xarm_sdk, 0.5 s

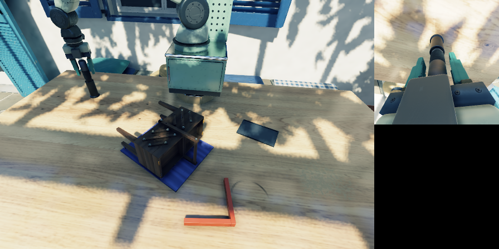R 98 -514 134, -1 0 -100, 44 -90 0, 52. Camera 816 61 502, -74 -9 -66, -14 99 1
arm.set_servo_cartesian([98.4, -514.4, 134.2, 180.0, 0.6, 25.9])
arm.set_gripper_position(469)

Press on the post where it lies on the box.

arm.set_servo_cartesian([104.8, -503.3, 210.5, 179.9, 0.6, 26.7])
arm.set_gripper_position(505)
